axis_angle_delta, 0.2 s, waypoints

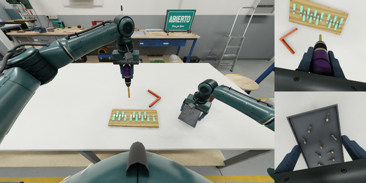R 454 -325 64, 0 0 -100, 64 77 0, 96. L 522 50 289, 3 0 -100, 0 100 0, 32. Base. Head 0 42. Camera 114 0 551, 74 0 -67, 0 -100 0

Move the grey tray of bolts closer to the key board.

right position: 0.5 0.3 -1.8; rotation: -0.05 0.02 1.00 2.2; gripper: 8.6
left position: -2.2 4.1 -0.8; rotation: 0.15 0.98 0.12 0.5; gripper: 0.0
base: 0.0 0.0 0.0
